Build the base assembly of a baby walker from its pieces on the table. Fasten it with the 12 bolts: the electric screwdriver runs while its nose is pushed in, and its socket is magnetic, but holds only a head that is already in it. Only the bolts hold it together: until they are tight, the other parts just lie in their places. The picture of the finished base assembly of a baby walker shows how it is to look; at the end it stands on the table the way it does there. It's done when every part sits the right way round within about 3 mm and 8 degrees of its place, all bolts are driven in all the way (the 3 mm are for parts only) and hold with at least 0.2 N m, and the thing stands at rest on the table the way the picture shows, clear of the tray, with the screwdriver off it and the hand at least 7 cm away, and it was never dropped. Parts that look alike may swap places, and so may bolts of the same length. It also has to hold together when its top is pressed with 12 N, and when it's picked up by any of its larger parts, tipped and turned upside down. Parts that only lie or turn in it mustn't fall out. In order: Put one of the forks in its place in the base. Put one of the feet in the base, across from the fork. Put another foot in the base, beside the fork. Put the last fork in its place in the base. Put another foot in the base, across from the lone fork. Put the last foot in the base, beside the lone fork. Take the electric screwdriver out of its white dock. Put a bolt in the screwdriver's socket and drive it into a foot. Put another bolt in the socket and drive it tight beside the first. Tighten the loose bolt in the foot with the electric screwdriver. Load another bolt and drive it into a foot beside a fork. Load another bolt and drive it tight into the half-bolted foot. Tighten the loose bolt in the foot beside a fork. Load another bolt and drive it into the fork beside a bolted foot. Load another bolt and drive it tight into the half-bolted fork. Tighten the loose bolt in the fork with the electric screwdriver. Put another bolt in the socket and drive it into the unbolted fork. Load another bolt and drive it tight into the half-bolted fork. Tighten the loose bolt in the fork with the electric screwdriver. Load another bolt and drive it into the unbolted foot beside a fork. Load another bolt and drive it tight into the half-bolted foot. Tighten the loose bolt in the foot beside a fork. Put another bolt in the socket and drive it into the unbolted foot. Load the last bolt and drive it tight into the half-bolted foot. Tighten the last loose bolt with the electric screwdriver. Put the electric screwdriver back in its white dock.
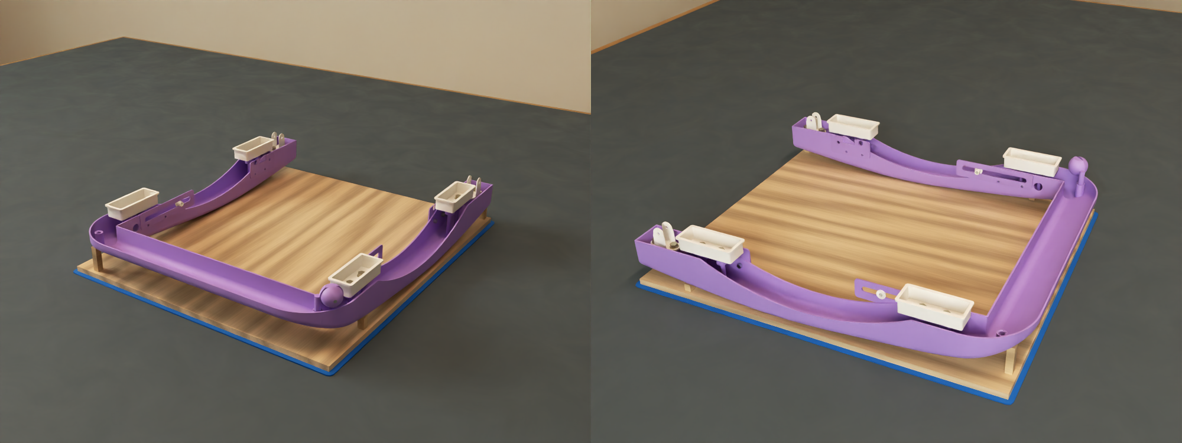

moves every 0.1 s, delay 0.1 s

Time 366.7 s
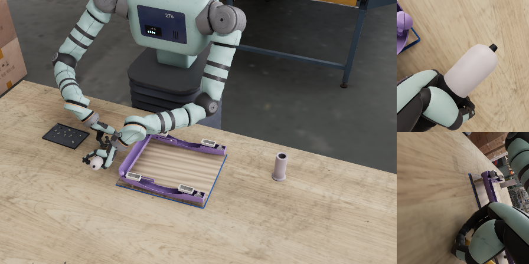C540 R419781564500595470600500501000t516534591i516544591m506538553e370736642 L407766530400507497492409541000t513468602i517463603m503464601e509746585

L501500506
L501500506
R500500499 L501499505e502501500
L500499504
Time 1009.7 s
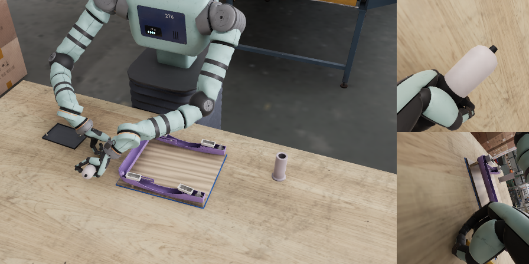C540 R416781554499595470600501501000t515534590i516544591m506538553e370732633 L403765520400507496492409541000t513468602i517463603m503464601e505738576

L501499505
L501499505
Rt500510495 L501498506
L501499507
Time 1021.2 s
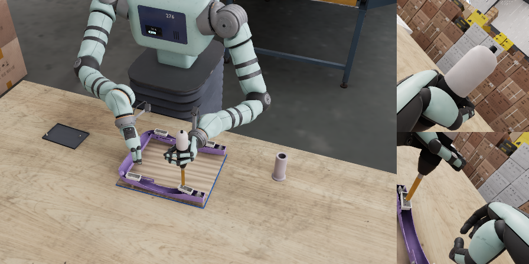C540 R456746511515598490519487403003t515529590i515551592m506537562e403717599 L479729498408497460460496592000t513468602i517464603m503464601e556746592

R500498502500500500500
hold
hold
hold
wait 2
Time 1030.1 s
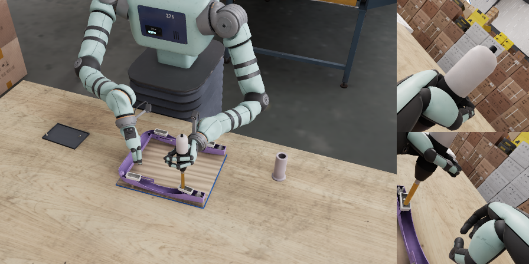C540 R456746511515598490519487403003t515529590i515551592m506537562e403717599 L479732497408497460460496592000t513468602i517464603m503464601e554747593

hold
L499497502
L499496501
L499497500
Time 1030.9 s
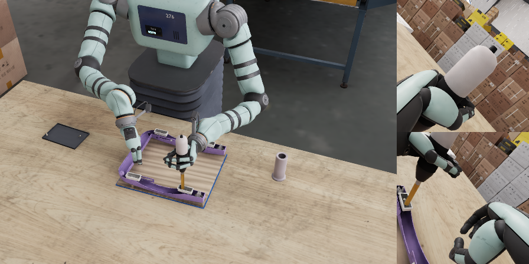C540 R456746511515598490519487403003t515529590i515551592m506537562e403717599 L479733497408497460460496592000t513468602i517464603m503464601e554747593

hold
hold
L500498501
hold
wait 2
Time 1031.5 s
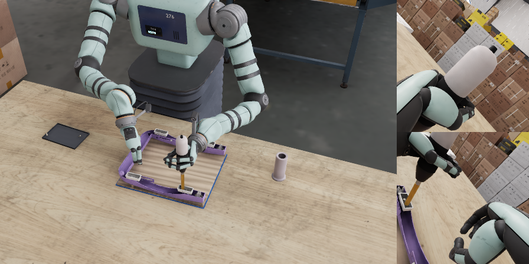C540 R456746511515598490519487403003t515529590i515551592m506537562e403717599 L479733497408497460460495592000t513468602i517464603m503464601e554747593

hold
hold
hold
hold
hold
hold
Lt508482492
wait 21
L499499501
L498502501
hold
Li498521487
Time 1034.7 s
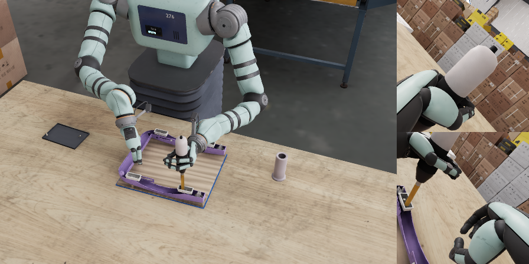C540 R456746511515598490519487403003t515529590i515551592m506537562e403717599 L479733497408497460460496592000t513468602i517464603m503464601e553747593

L500500501
L501499501t507483493i498521486
Lt506484494
R499498501
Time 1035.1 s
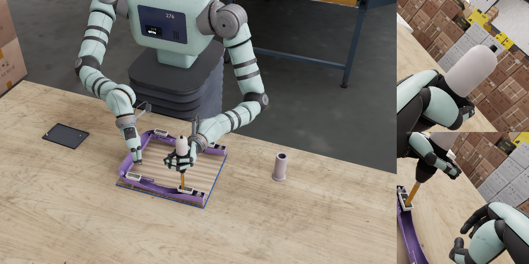C540 R456746511515598490519487403003t515529590i515551592m506537562e403717599 L479733497408498460460496592000t513468602i517463604m503464601e554747593

Lt507483493
Lt507482492
hold
hold
hold
hold
Lt507483493
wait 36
R498499503t500498500i500501500
R495499506500501501500
R490500512501501502500
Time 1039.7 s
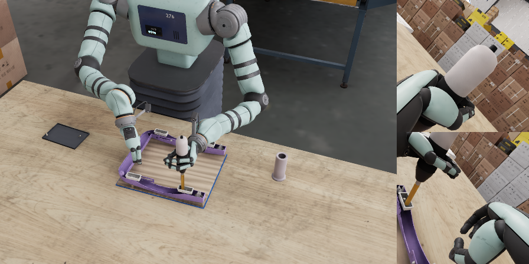C540 R455747512515598490518487403004t515528590i515551592m506537562e403717599 L479733497408498460460496592000t513468602i517463603m504464601e554747593

R483501521502502502500e481507510 L500500501
R477502528503503503500 L500501501499500501500
R472504534504504504500 L499502502
R468506536504504504500 L499503502
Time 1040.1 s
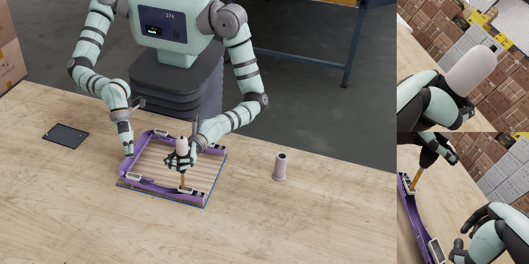C540 R447748521510599492515491402005t515527590i515552592m506537562e395721604 L479734497408497460461496592000t513468602i517463603m504464601e553747593

R466509536504504505500 L500503501
R467512535504504505500 L500503501
R469513534505502504500
R473511529504498504500 L500502501t506483493
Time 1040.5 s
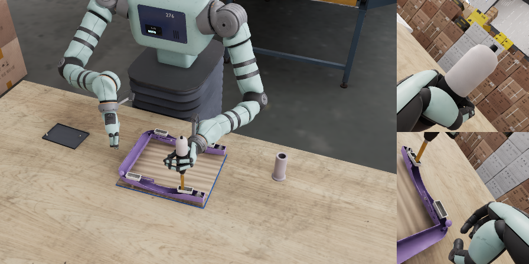C540 R432752537503600496510496401005t515527590i515552592m506537562e383727615 L479734497408498460461496592000t513468602i517463603m504464601e553747593

R479508522503494503500
R485506516503489502500
R490504511503485501500 L501502501
R493503508503483500500 L501502501499500502500
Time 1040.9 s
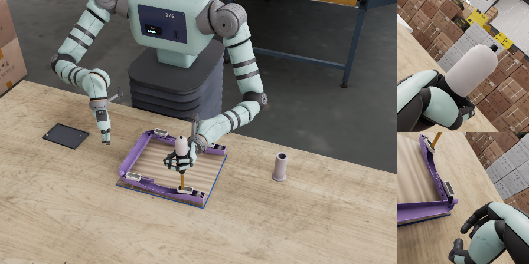C540 R424756546499600501522501402005t515527590i515552592m506537562e374728624 L479734497408498460461496592000t513468602i517463603m504464601e553747593

R494502506502482500500
R494501506502482500500
R493502506502482500500 L501503500500499501500
R494502506502482500500 Lt507483493
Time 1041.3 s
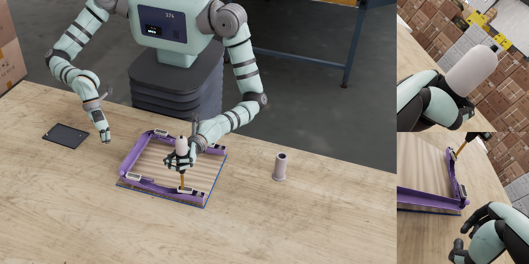C540 R421758549499600503548504412005t515527590i515552592m506537562e369725627 L479734498408497461461497592000t513468602i517463603m504464601e553748594

R495502507502482500500
R495502507502482500500
R494501507502482500500
R494501507502482500500 L501503501
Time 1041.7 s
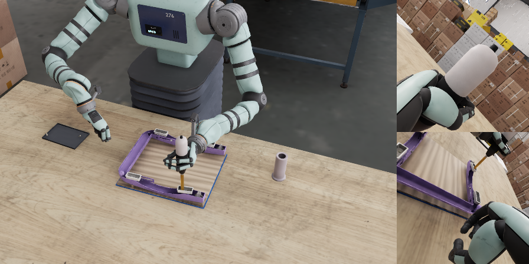C540 R418759552497600505570506429005t515527590i515552592m506537562e366723627 L479735497408497460460497592000t513468602i517463603m504464601e553748594

R494502506502482500500
R494502506502482500500
R494502506502482500500
R494502506502482500500
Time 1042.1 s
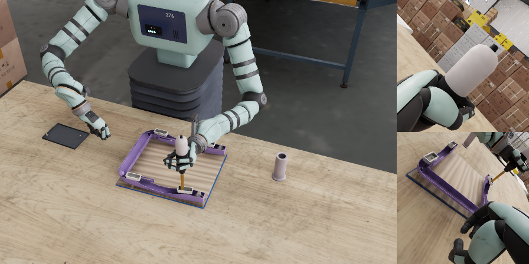C540 R415760555496600507587507451005t515527590i515552592m506537562e365721627 L479735498408498460460497592000t513468602i517463603m504464601e553748594

R494502506502482500500 L501504500
R495502507501483500500
R495502507501483500500 L501504500
R495502506502482501500 Lt503480490i498515491
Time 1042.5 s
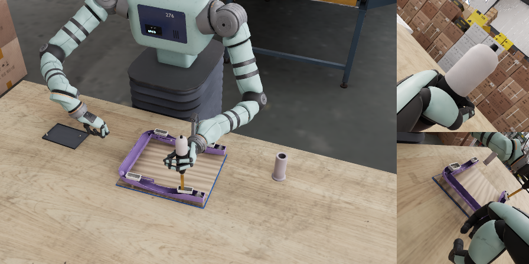C540 R413762558494600507597508477005t515527590i515552592m506537562e365719625 L479735498408498460460497592000t513468602i517463603m504464601e553748594

R495502506502482501500
R495503506502482500500 Lt503481491
R495503507502482500500 L501503500t504483493i498517490
R494502507502482501500 Lt504484493
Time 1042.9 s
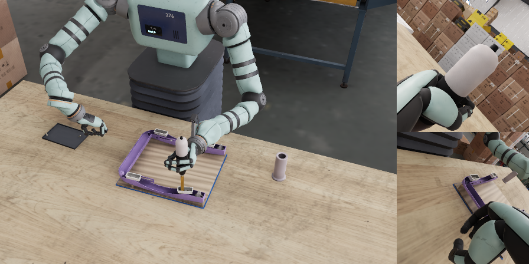C540 R410764561492599508600508505005t515527590i515552592m506537562e367718622 L479735497408498460460497592000t512466600i518462604m503464601e552748594

R494503507502482501500 L501501502
R494503507502482500500 Li498518490
R494503507502482500500
R495503507502482501500 Li498517490
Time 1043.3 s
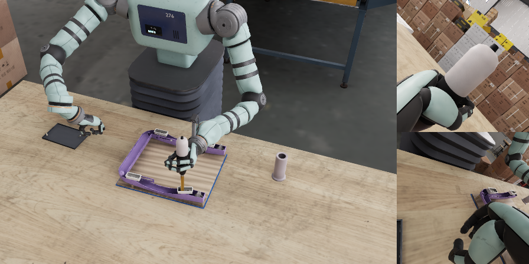C540 R407765564489599508594508532005t515527590i515552592m506537562e368716619 L479735497408497460460497592000t512466601i517461604m503464601e552748595

R495504508501483501500 L500500501t504484493i498518490
R495504508501483500500 L500499501
R495503508502482500500 L500498501501500500500
R495503508502482501500 L500498501
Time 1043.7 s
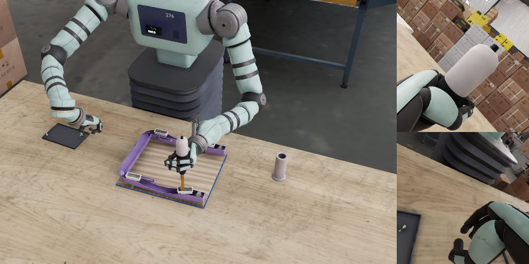C540 R404768567487599506580507560005t515527590i515552592m506537562e370715616 L479735497409498460460496591000t512466601i517461604m503464601e553748594

R494503508502482501500 L501498501t504485494
R494503508502482500500 L501498501i498519489
R494503508501482500500
R494504508501482500500 L500498501
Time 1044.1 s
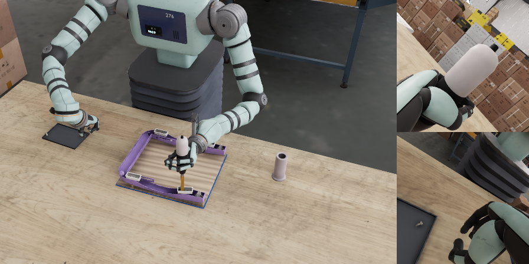C540 R402770570485599505563505577005t515527590i515552592m506537562e371714614 L479735497408498460460496592000t512466601i517461604m503464601e553748594

R494504508502482500500
R494504508502482501500
R494504508501482501500
R494503509501482500500e499496497
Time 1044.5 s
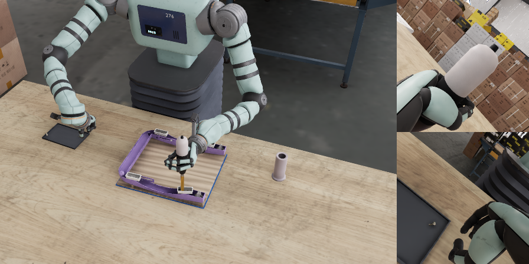C540 R399772573483599503539504592005t515527590i515552592m506537562e372714613 L479734497408497460460496592000t512466601i517461604m503464601e553748594

R494503509502482500500
R493504508502483500500e499493496 Li498519489
R494504507502484500500
R494504507501486501500e499496498 Lt505485494
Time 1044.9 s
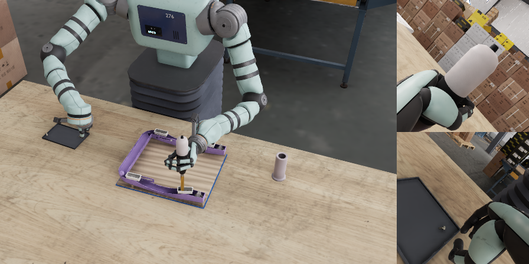C540 R396774576483599501513501599005t515527590i515552592m506537562e371711613 L479734497408497460460496592000t512466601i517461604m503464601e553748594

R494504506501488500500
R495503504501492500500
R496503503500496500500
hold
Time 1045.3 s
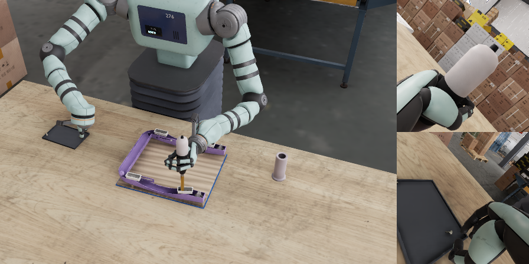C540 R394776578483598500497500600005t515527590i515552592m506537562e370711613 L479734497408497460460496592000t512466601i517461604m503464601e553748594

hold
hold
hold
Li498520488
hold
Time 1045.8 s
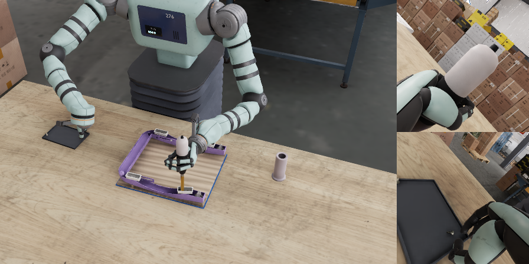C540 R393777578483599499497500600005t515527590i515552592m506537562e370711613 L479734497408497460460496592000t512466601i517461604m503464601e553748594

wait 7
Lt506485494
hold
hold
hold
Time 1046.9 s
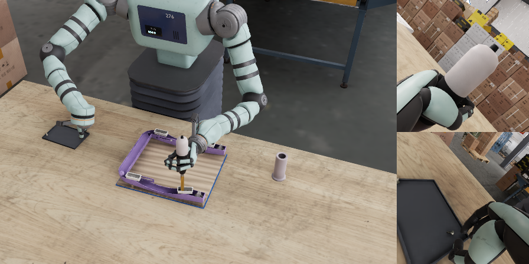C540 R393777578483599499497500600005t515527590i515552592m506537562e370711613 L479734497408497460460496592000t513466601i517462604m503464601e553748594

hold
Li498521487
L500499502
L500500502
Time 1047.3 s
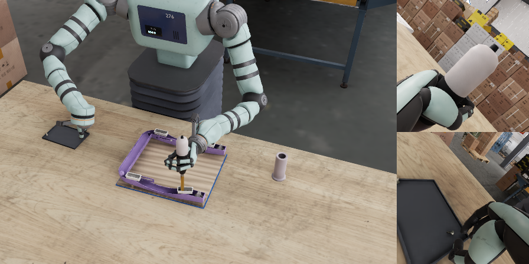C540 R393777578483599499497500600005t515527590i515552592m506537562e370711613 L479734497408497460460496592000t513466601i517462604m503464601e553748594

L500501502
L500502502500500501500
R500499501 L500502502
L499502501
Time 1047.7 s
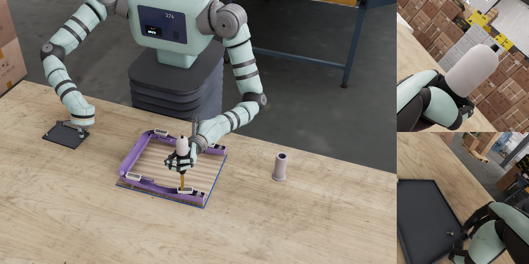C540 R393777578483599499497500600005t515527590i515552592m506537562e370711613 L479735498408497460460496592000t513466601i517462604m503464601e553748595

L499502501
L500502501500500501500t506486494
hold
L500502501
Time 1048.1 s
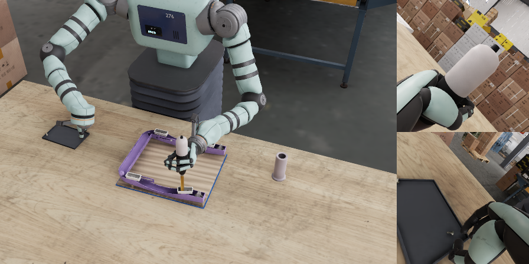C540 R393777578483599499497500600005t515527590i515552592m506537562e370711613 L479735498408497460460497592000t513466601i517462604m503464601e552749595

hold
hold
Lt505485495
L501501501
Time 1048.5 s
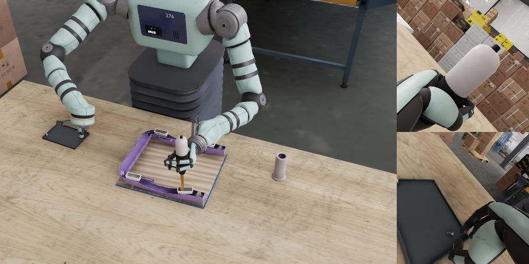C540 R393777578483599499497500600005t515527590i515552592m506537562e370711613 L479736498408497460460497592000t513467601i517462604m503464601e552749595

hold
L500500501i498521487
L500498500
L500497500501500500500e503497496
